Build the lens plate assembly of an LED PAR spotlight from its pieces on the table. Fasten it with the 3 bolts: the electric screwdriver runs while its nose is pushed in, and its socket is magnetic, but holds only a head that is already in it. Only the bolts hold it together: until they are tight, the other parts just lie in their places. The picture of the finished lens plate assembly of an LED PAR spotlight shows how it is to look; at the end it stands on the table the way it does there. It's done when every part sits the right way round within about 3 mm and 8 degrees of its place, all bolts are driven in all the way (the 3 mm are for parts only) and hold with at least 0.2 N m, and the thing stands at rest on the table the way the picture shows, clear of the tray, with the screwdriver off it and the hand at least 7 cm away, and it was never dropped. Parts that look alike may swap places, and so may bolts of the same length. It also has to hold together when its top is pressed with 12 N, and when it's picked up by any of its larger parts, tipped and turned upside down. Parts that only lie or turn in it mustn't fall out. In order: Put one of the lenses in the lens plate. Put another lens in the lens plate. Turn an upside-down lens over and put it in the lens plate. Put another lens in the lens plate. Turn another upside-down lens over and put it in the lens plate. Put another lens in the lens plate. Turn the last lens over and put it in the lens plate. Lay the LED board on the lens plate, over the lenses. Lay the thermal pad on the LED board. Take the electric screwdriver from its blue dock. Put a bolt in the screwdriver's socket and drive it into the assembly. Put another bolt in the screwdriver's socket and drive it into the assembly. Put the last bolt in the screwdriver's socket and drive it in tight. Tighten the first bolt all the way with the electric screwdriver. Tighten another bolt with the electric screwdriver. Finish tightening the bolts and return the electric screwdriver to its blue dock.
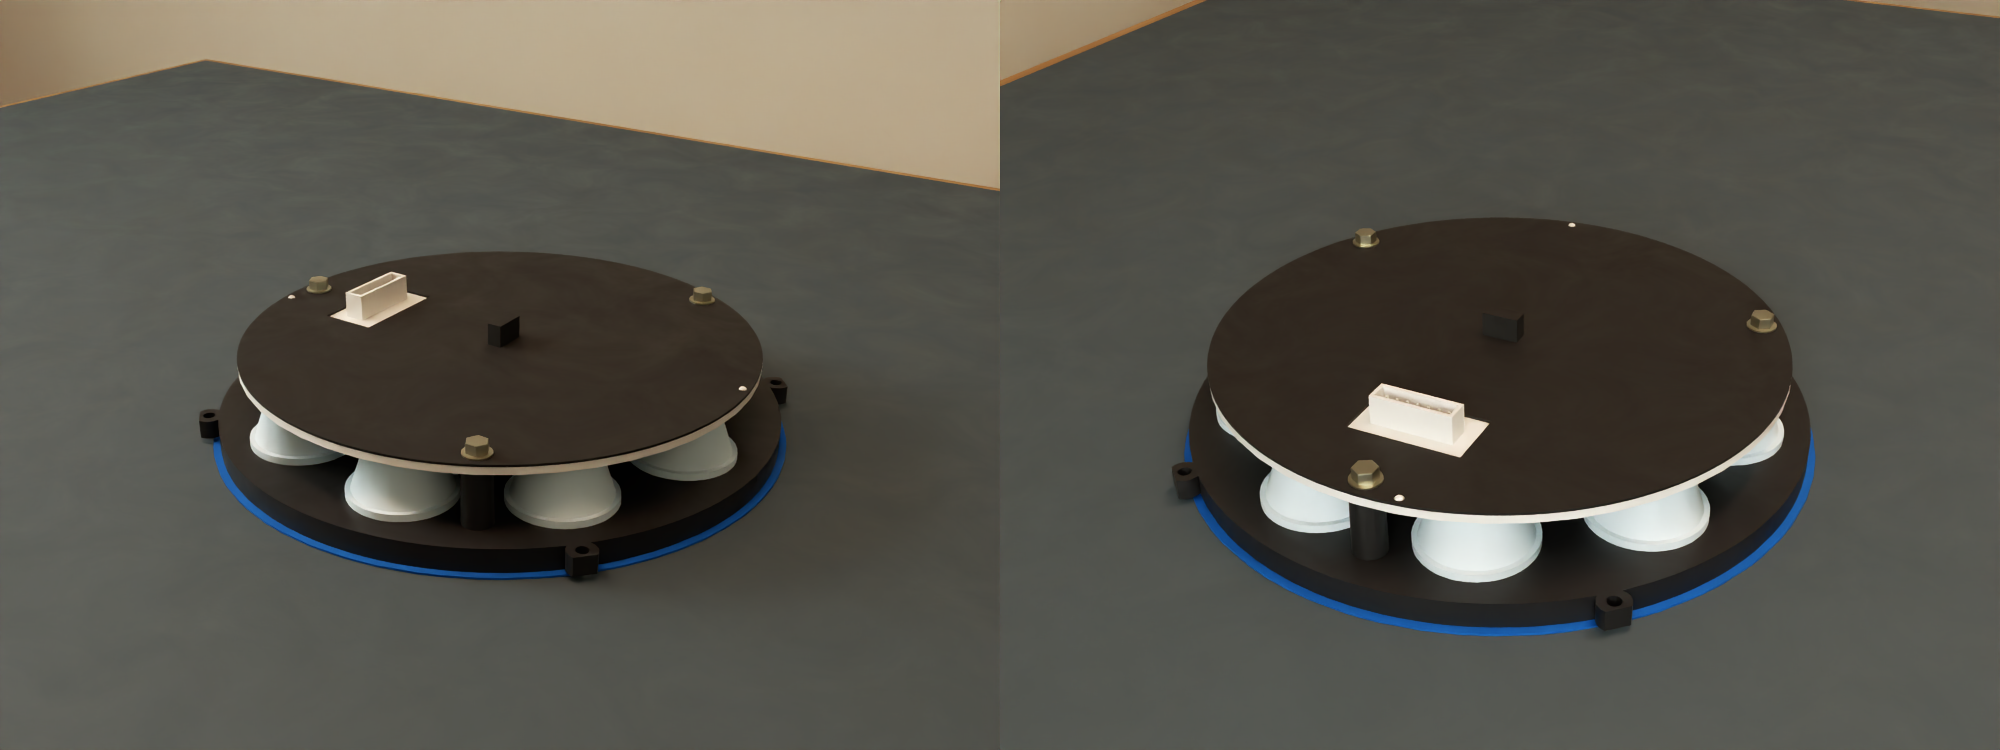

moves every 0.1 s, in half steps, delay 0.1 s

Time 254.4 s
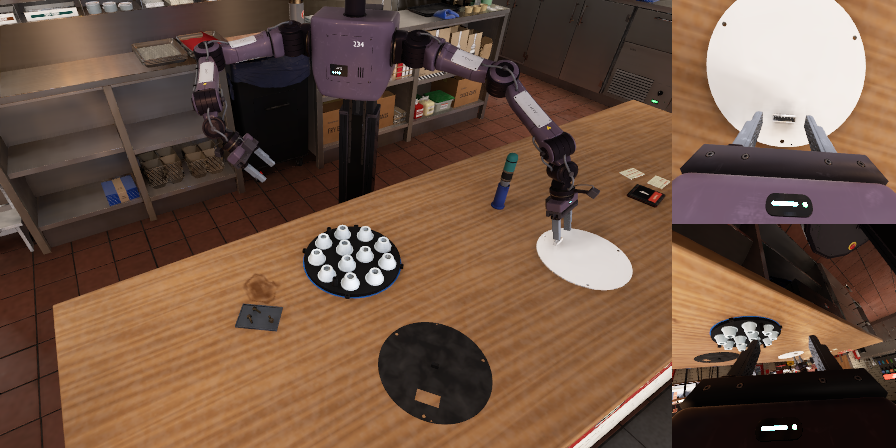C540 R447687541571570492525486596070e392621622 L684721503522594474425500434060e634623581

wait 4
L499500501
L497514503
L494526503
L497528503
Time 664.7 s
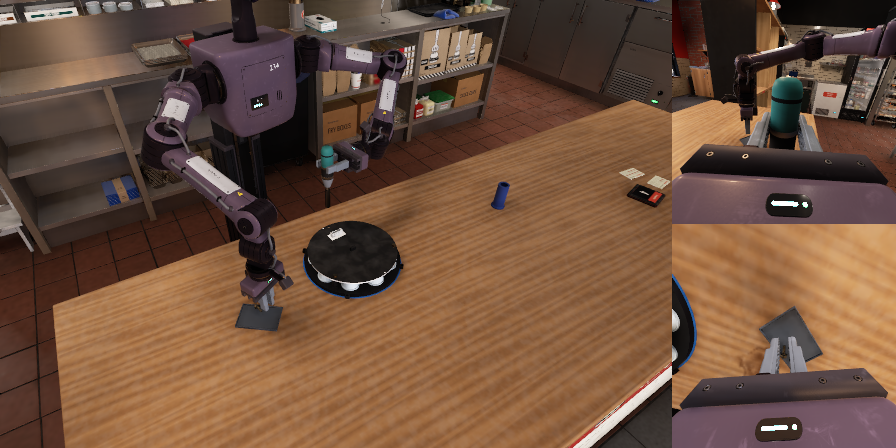C540 R458718428501600503441503419012e402620467 L492660507424495435435500576036e550629625

R506504500500536500500
R506506500500536500500
R506506497500536500500
R504506499500536500500
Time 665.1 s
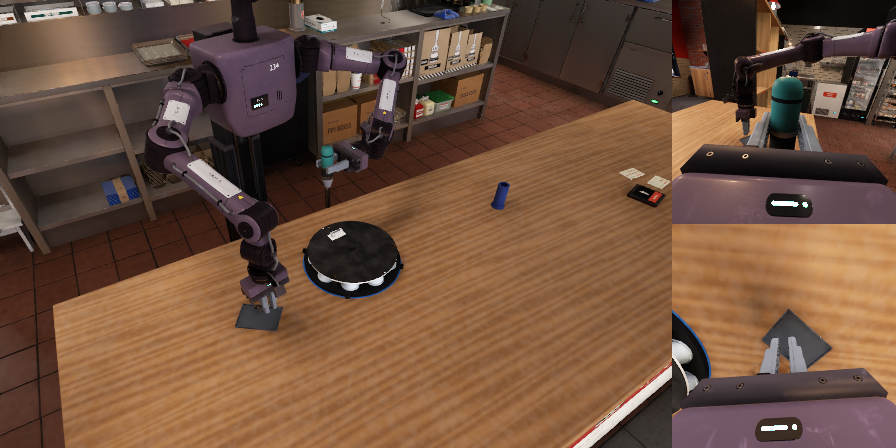C540 R459720427502600502421503439012e402623467 L492660507424495435435500576036e550629625

R506504500500536500500
R506504500500536500500
R504504499499536499500
R504504499499536499500
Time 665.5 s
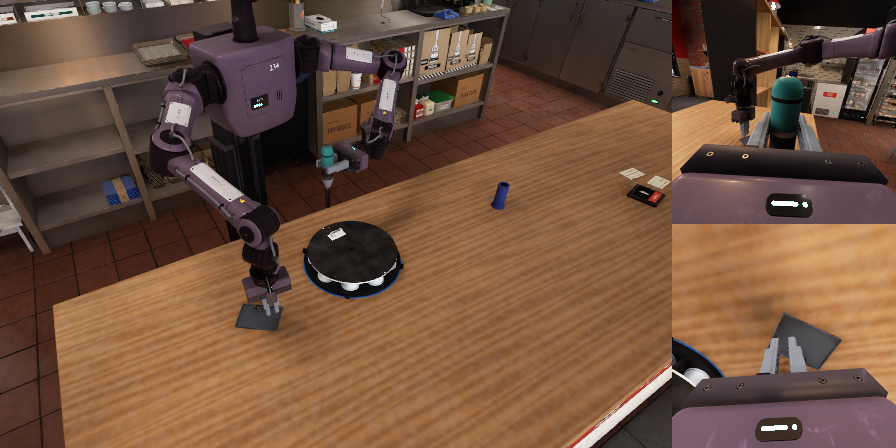C540 R461721426502600502407503463012e404625467 L492660507424495435435500576036e550629625

R504504499500536500500
R504504499500536500500
R504504499500536500500
R506504500500536500500
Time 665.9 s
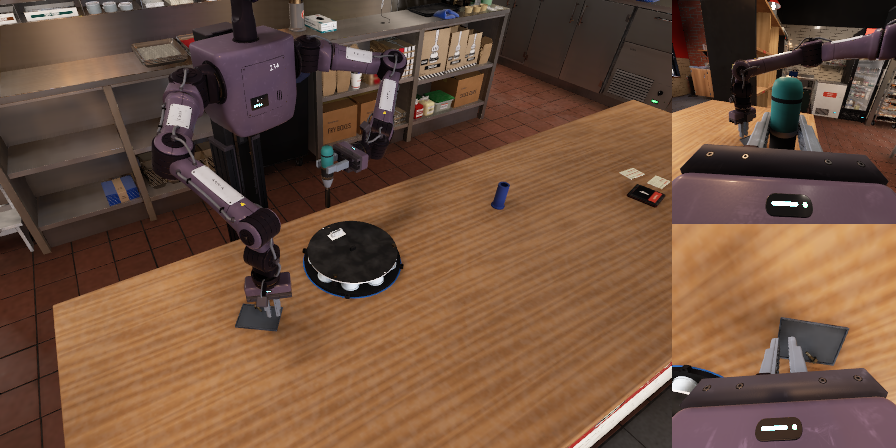C540 R462723425503600501400503491012e405627468 L492660507424495435435500576036e550629625

R504506499499536501500
R503510500499532501500
R501516501500524500500
R501522501500514500500
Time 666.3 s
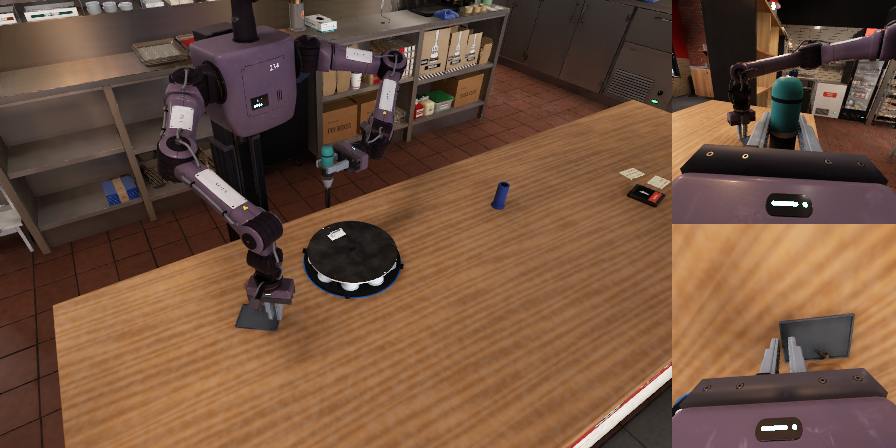C540 R463725424503600500401503516012e407630468 L492660507424495435435500576036e550629625

R501522501500506500500
R500516503
R497508503
R497500503499500499500
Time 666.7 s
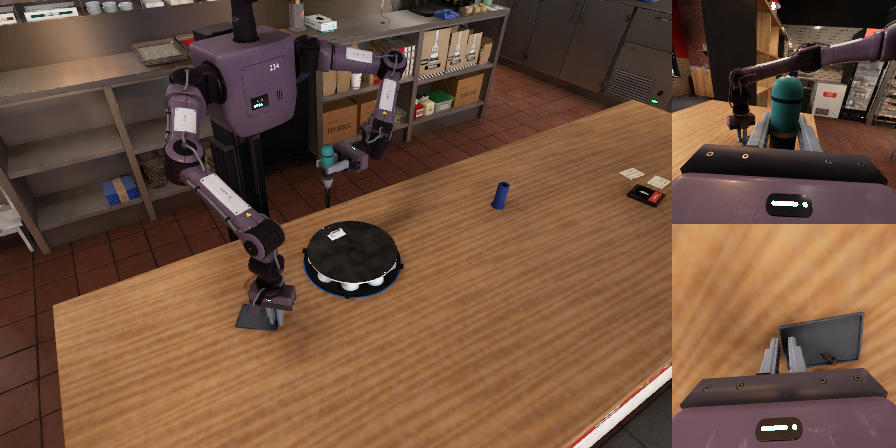C540 R463730424503600500402503521012e409632469 L492660507424495435435500576036e550629625

R497498503
hold
R499498504500500500488
hold
hold
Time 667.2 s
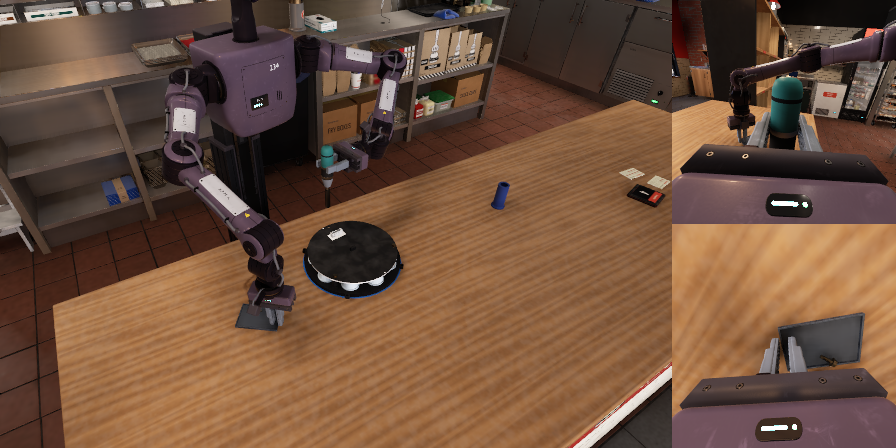C540 R463730424503600500402503521012e409633469 L492660507424495435435500576036e550629625

hold
hold
hold
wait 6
R497498503500500500514
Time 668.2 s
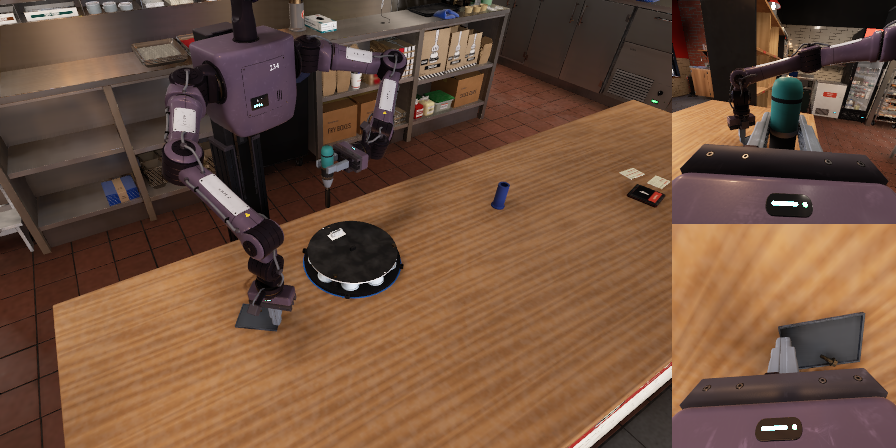C540 R463730424503600500402503521000e409633469 L492660507424495435435500576036e550629625

R499498504500500500513
hold
hold
R500498503
hold
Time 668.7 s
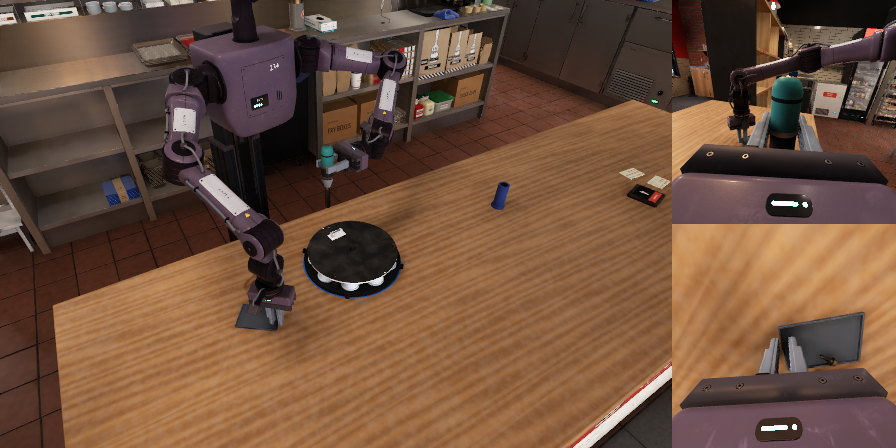C540 R463730424503600500402503521013e409633469 L492660507424495435435500576036e550629625

hold
R497486503
R497472503
R497452503
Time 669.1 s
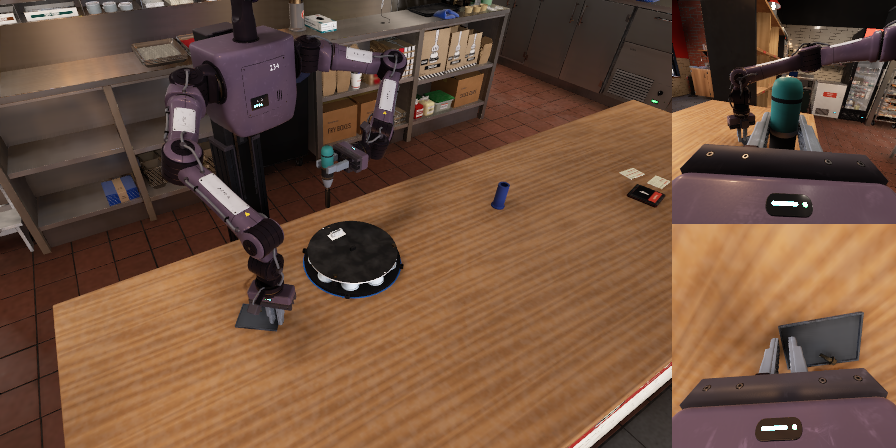C540 R463728424503600500402503521013e409632469 L492660507424495435435500576036e550629625

R497438503
R499442504e497468494
R499456504 Le500498492
R497474503
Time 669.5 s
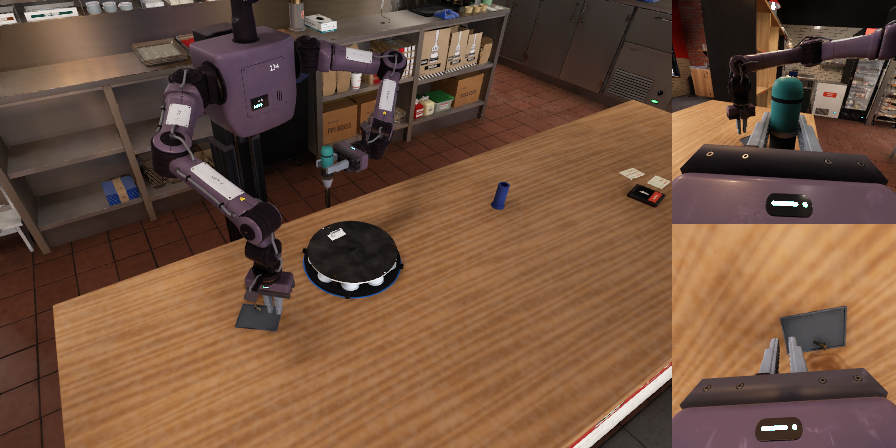C540 R463717424503600500402503521013e405626468 L492660507424495435435500576036e550629625

hold
hold
R500498503
hold
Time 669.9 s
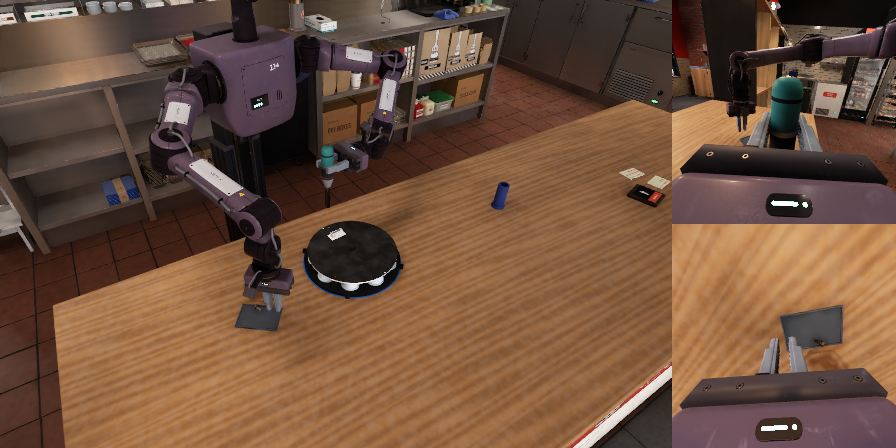C540 R463715424503600500402503521013e404624467 L492660507424495435435500576036e550628624

hold
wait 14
R497498503500504500500
R496498504500508500500
R494500506500516500500
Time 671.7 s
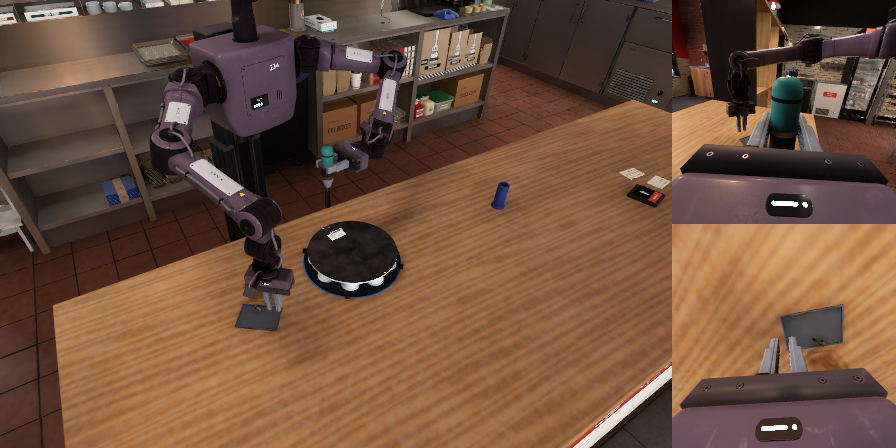C540 R463715424503600500403503522013e405624467 L492660507424495435435500576036e550628624

R493502507500524500500
R492502509500530500500
R493504510500534500500
R492504509500536500500
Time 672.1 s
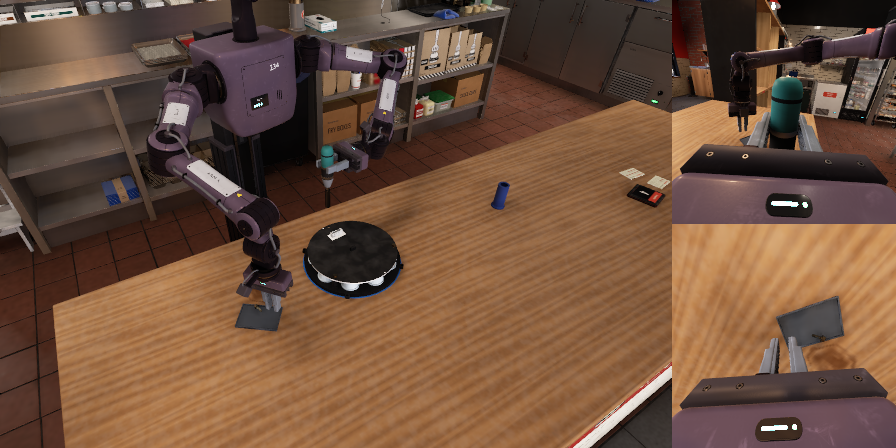C540 R462716425503600500408503539013e403625467 L492660507424495435435500576036e550628624

R492502509499536501500
R490504510500536500500
R492504509500536500500
R492504509500536500500
